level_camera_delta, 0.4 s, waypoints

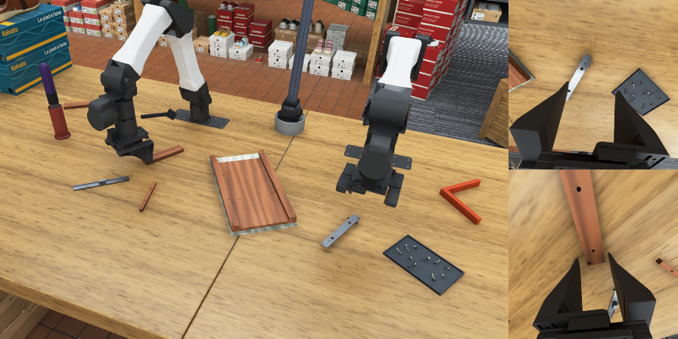R -288 704 1020, 2 100 -3, 64 -4 -77, 47. L 284 616 763, 0 100 1, 92 1 -40, 75. Camera 725, 2 59 81, 100 -3 0

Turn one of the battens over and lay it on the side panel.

R500503500500500500500
